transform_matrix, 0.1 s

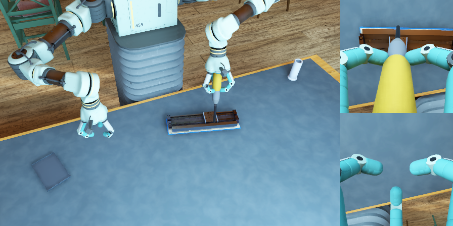R 483 -328 140, 1 0 -100, -76 -65 -1, 40, tips 0 -28 133, 24 14 132, -24 14 133. L 494 144 202, 27 -5 -96, 26 -96 13, 24, tips 0 21 132, 17 -10 132, -17 -10 131. Base. Camera 1218 -331 986, -63 24 -73, 36 93 0
right matrix: 0.646 -0.763 0.005 0.483 -0.763 -0.646 0.003 -0.328 0.001 -0.006 -1.000 0.140; gripper: 0.040; thumb: 0.000 -0.028 0.133; index: 0.024 0.014 0.132; middle: -0.024 0.014 0.133
left matrix: 0.926 0.263 0.269 0.494 0.287 -0.957 -0.053 0.144 0.244 0.126 -0.962 0.202; gripper: 0.024; thumb: 0.000 0.021 0.132; index: 0.017 -0.010 0.132; middle: -0.017 -0.010 0.131
base: 0.000 0.000 0.000

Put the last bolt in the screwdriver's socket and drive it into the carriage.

right matrix: 0.648 -0.761 0.006 0.483 -0.761 -0.648 0.003 -0.328 0.002 -0.006 -1.000 0.140; index: 0.025 0.014 0.132; middle: -0.025 0.014 0.132
left matrix: 0.931 0.246 0.270 0.493 0.267 -0.963 -0.044 0.146 0.249 0.113 -0.962 0.196; gripper: 0.009; thumb: 0.001 0.007 0.122; index: -0.004 0.004 0.113; middle: -0.002 -0.003 0.121
